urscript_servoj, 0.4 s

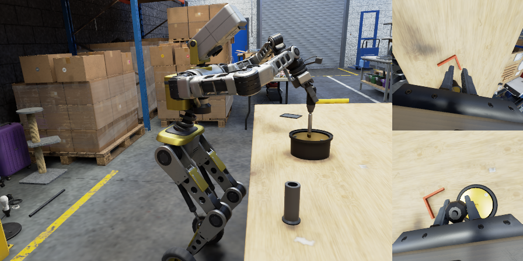R joints 95 11 -76 84 -110 87 -128, 537 34 223, 46 17 -87, 34 -94 0, 34. L joints 104 72 -71 121 -88 99 -41, 407 299 274, 43 0 -90, 90 0 43, 19. Torso joints 307. Base. Camera 649 -1258 467, -44 85 -28, 89 45 -6
servoj([1.6526, 0.2000, -1.3344, 1.4706, -1.9254, 1.5174, -2.2392]) # right
rq_move(177) # right
servoj([1.8219, 1.2578, -1.2392, 2.1132, -1.5416, 1.7304, -0.7195]) # left
rq_move(211) # left
set_torso([0.307])
set_base([0.000, 0.000, 0.0000])

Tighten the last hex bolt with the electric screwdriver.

servoj([1.6410, 0.2020, -1.3408, 1.4669, -1.9262, 1.5091, -2.2413]) # right
rq_move(200) # right
servoj([1.8218, 1.2559, -1.2397, 2.1102, -1.5420, 1.7306, -0.7207]) # left
set_base([0.000, 0.000, -0.0003])
